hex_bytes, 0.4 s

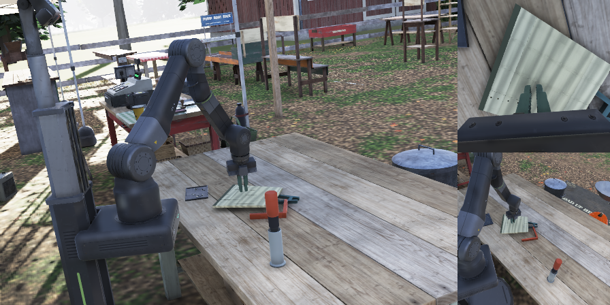R -21 684 1888, -2 99 15, 99 0 15, 9. Base. Camera 740, -3 27 96, 99 11 0

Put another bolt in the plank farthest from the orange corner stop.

A985CF86C80950C5EDE9A800800800
